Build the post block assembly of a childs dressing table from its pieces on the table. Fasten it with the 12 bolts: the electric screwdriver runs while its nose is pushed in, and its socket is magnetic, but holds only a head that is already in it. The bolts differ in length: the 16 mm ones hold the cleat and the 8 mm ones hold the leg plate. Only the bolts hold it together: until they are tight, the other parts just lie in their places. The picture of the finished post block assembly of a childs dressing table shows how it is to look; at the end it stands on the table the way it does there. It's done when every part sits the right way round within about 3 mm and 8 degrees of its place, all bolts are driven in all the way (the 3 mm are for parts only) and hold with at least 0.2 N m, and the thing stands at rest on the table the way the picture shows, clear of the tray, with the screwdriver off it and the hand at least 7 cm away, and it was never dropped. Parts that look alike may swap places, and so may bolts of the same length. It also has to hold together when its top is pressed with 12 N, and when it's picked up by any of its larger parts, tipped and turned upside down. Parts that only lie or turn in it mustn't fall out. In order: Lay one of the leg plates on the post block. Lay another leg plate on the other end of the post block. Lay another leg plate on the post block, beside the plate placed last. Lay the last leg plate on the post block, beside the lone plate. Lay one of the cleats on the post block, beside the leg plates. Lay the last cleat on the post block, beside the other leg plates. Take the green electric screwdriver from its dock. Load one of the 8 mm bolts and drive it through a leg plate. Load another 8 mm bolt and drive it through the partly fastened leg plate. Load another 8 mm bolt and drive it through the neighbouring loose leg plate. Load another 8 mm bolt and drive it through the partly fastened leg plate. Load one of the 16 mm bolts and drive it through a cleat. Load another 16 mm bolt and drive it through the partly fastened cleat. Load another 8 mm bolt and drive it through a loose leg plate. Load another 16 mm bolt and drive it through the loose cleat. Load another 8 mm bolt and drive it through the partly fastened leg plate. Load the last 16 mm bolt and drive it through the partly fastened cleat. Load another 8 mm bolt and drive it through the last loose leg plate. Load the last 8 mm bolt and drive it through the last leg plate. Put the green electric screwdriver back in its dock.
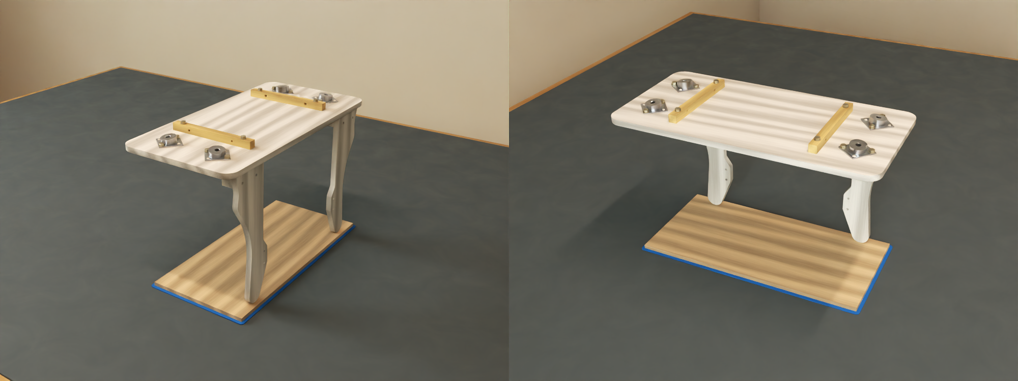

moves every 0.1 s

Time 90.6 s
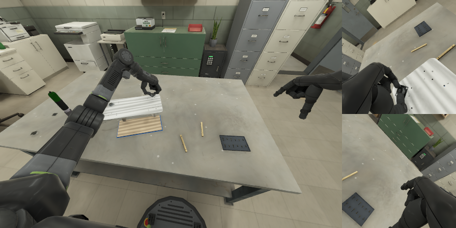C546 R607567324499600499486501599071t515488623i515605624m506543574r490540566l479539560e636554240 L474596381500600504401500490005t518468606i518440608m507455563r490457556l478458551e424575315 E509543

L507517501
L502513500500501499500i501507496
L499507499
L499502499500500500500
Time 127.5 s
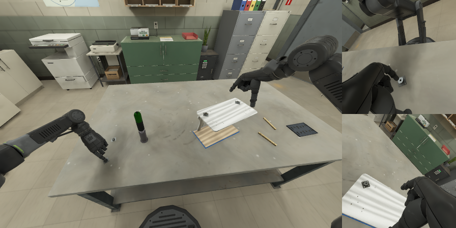C543 R578568348499600499461501592071t515488623i515605624m506543574r490540566l479539560e629556274 L405642326501600507423496564045t515495622i515413622m506456574r490460566l479460559e380573269 E493540

L499494499500499500500t500489500i500510500m500500498r500500498l500500499
L502492498500497500500t502479497i502519497m500500497r500500497l500500497
L504493496499493499500t502481496i502519494m500500497r500500497
L506495495498488499500t502478493i503520492m500500497r500500497l500500498
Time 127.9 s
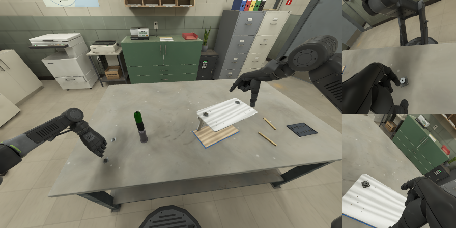C543 R578568348499600499461501592071t515488623i515605624m506543574r490540566l479539560e629556274 L405640326501600506421497561015t517475618i517433617m506456571r490460563l479460557e379572268 E493540

L507499493498484498500t501492497i501506497m500500497r500500497l501499498
L508500493498481498500t499509499i499495499m500500504r500500502l500500502e491498486
L509503493498481498500t500495491i501505494r500500502l500500502
L509506493499481499500t500497491i500502494r500500502
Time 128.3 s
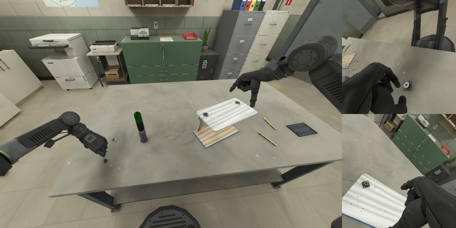C543 R578569348499600499461501592071t515488623i515605624m506543574r490540566l479539560e629556275 L408641324501600503409500540007t517470613i518438613m506456573r490460564l479460557e376572263 E493540

L509509492500481499500t501491493i501507495r500500502l500500502
L508509493500481500500t500502498i499497499
L507509494500483500500t500509500i499492499
L506507495500487500500i499491500l500501501
